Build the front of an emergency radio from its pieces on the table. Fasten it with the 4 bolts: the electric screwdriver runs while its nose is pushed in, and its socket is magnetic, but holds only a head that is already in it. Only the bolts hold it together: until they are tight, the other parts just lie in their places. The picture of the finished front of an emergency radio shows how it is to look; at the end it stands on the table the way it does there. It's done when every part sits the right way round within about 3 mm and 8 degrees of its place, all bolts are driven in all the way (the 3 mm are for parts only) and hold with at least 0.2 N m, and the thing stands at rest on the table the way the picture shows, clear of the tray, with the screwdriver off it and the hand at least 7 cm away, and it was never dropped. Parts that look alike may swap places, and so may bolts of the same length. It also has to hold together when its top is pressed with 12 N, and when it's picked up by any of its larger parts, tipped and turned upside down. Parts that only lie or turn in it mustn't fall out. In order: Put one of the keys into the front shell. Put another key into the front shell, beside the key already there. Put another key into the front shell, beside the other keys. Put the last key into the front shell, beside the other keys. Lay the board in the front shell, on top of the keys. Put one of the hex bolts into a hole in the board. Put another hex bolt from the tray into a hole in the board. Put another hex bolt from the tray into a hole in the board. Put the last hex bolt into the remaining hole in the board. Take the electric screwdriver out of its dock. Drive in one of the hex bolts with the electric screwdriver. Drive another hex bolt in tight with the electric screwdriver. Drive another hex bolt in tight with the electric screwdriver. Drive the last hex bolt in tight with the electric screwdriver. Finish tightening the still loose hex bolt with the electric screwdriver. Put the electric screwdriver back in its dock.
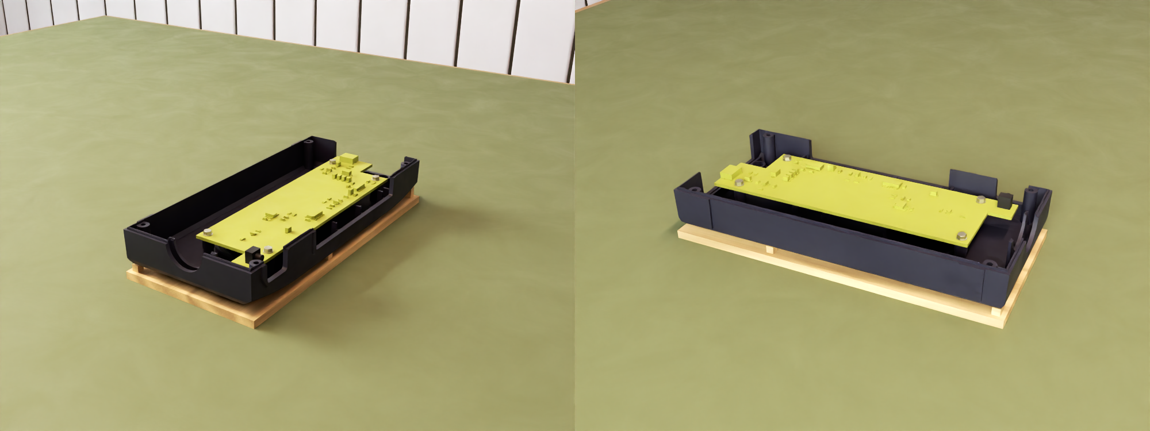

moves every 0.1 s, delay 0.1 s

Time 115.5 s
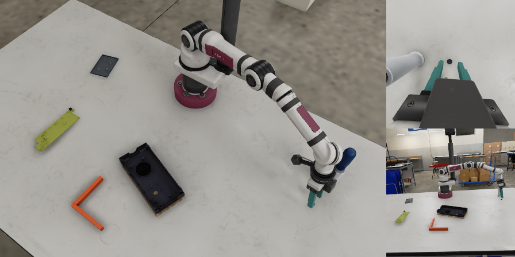C556 R596761357513598487429500429032

R503511499
R502510499
R502508499
R501507500
R500505500
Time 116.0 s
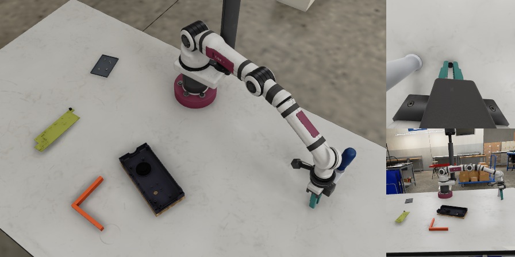C556 R597767356513598487429500429011

R500503500
hold
R500503500500500500489
hold
hold
hold
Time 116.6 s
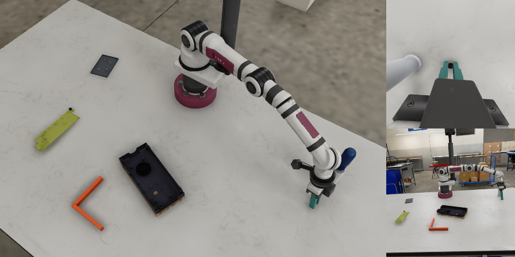C556 R597767356513598487429500429011

hold
hold
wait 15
R499500500
R499495500
R495488501500502500500
